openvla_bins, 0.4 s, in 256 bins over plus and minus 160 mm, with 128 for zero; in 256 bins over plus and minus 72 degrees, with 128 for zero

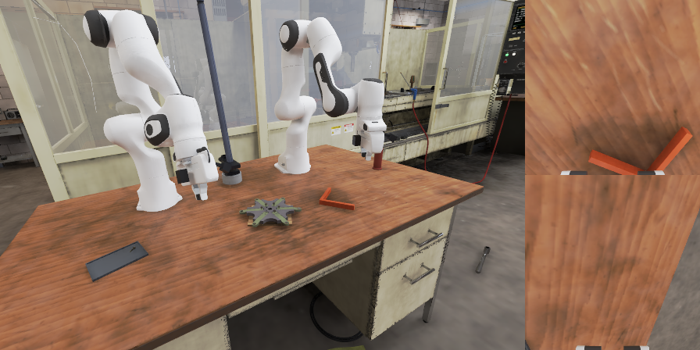R -173 58 704, 19 98 3, 58 -8 -81, 13. L 412 -78 993, 7 93 35, -3 35 -94, 30. Camera 473, -6 -93 -35

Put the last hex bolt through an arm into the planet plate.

73 154 131 113 110 143 43 128 128 128 128 128 128 97
